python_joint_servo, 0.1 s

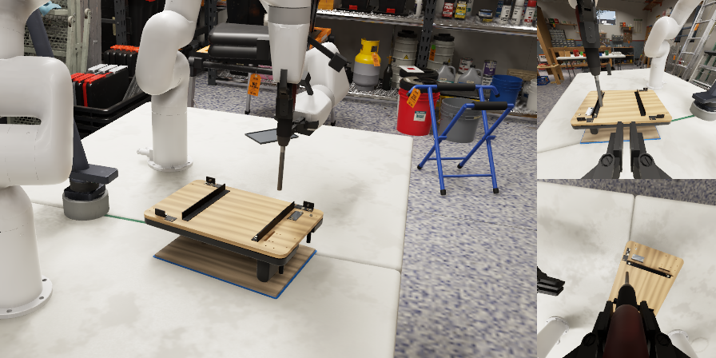R joints -68 -28 91 96 28 82 13, 451 -3 315, 3 1 -100, 12 -99 -1, 33. L joints -1 14 -11 130 64 98 -148, 419 172 202, -25 -95 -18, -97 26 0, 8. Camera 670 -1010 610, -22 89 -40, 96 26 5
right.servo_j([-1.186, -0.485, 1.582, 1.682, 0.493, 1.438, 0.221])
right.gripper.move(0.033)
left.servo_j([-0.014, 0.245, -0.191, 2.261, 1.115, 1.716, -2.591])
left.gripper.move(0.008)

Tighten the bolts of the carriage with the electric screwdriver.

right.servo_j([-1.294, -0.474, 1.673, 1.656, 0.485, 1.417, 0.085])
right.gripper.move(0.000)
left.servo_j([-0.014, 0.247, -0.191, 2.258, 1.115, 1.718, -2.591])
left.gripper.move(0.009)
